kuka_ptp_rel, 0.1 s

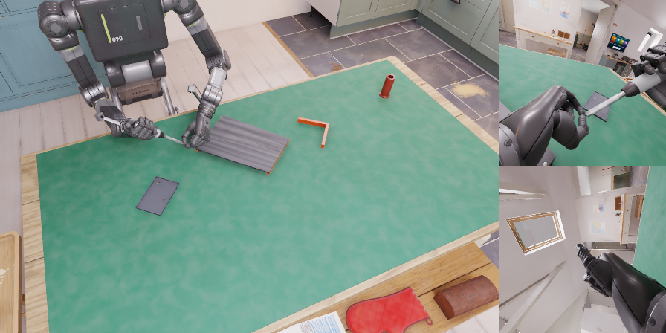R joints -2 -4 -15 102 147 -28 -22, 440 -19 1038, 17 66 73, 98 -20 -5, 0, tips 65 95 80, 22 41 73, 5 40 72, -11 37 70, -28 43 72. L joints 1 24 -18 112 47 -39 37, 434 70 847, 11 -82 -56, -99 -7 -10, 0, tips 18 -41 105, 19 -53 107, 7 -45 63, -10 -42 56, -22 -42 51. Torso joints 309. Base. Camera 1385 -66 1826, -60 25 -76, 38 92 1

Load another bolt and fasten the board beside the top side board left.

L: PTP_REL {A1 0.03, A2 -0.10, A3 0.01, A4 0.06, A5 -0.14, A6 -0.12, A7 0.08}
